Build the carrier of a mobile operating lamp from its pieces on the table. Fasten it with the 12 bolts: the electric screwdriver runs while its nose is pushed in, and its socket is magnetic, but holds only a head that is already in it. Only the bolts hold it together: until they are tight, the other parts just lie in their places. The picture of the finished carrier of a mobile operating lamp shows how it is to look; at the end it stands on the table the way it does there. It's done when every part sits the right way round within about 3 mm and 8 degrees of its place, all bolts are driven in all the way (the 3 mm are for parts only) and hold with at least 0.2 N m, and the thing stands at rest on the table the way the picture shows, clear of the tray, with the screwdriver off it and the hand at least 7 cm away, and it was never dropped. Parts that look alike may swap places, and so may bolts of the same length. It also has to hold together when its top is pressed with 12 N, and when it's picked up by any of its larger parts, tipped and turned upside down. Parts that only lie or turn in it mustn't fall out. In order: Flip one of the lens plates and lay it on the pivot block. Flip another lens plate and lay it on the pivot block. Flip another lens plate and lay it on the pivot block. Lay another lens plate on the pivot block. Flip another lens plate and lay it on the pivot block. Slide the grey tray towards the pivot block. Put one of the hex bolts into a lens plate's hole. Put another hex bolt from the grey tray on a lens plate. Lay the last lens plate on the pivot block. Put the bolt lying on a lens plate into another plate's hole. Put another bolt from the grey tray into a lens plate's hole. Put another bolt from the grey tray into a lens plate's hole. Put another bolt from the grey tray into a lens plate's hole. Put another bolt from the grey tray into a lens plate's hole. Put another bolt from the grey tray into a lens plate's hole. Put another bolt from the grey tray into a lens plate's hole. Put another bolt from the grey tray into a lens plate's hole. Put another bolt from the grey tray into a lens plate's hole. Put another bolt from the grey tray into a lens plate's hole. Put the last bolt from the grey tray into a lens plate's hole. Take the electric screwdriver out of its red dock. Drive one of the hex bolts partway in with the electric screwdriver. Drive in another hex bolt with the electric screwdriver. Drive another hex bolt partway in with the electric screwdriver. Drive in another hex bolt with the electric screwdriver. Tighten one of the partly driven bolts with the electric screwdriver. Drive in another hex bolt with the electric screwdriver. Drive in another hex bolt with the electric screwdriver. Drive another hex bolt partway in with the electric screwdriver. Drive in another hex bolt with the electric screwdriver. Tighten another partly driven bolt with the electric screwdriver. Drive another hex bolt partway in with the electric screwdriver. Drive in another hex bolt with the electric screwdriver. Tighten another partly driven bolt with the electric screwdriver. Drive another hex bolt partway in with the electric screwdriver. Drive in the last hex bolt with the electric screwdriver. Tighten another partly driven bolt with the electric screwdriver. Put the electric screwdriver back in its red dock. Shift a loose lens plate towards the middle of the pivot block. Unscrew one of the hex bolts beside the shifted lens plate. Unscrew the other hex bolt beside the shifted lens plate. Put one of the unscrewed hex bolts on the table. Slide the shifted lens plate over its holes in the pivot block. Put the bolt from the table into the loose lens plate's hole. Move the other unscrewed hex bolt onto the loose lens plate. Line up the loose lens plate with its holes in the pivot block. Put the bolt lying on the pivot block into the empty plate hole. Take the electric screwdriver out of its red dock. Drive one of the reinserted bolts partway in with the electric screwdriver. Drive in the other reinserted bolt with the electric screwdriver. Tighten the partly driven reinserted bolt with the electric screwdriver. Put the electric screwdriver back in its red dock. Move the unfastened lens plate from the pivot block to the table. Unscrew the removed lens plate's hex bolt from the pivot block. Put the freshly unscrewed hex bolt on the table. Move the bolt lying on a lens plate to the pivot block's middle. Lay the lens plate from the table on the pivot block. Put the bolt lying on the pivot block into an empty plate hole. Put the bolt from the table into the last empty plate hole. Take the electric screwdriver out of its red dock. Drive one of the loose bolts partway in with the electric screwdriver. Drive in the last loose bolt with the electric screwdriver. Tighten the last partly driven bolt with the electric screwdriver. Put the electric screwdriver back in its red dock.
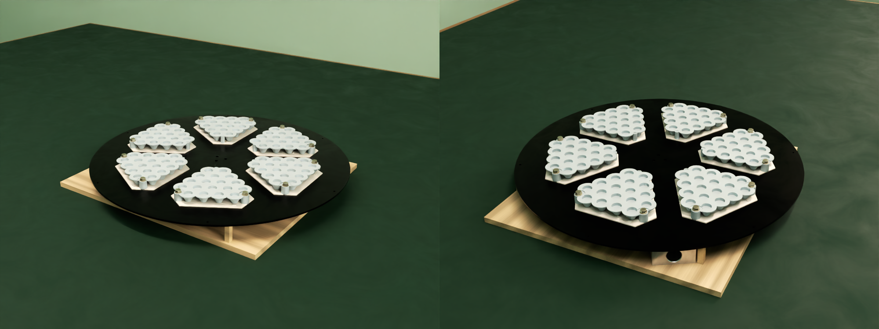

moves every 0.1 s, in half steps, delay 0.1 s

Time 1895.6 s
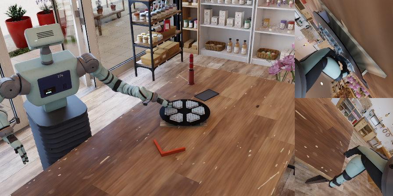C529 R339717522502600499570498429081t513489603i518587605m503589605e251683555 L523743664571536561442481579000t515466590i516456591m506463556e433729715

hold
hold
hold
hold
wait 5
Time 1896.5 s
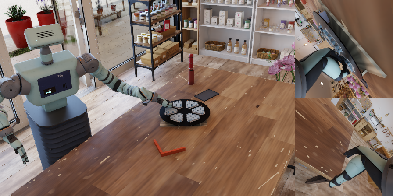C529 R339717522502600499570498429081t513489603i518587605m503589605e251683555 L523743664571536561442481579000t515466590i516456591m506463556e433729715

hold
hold
hold
hold
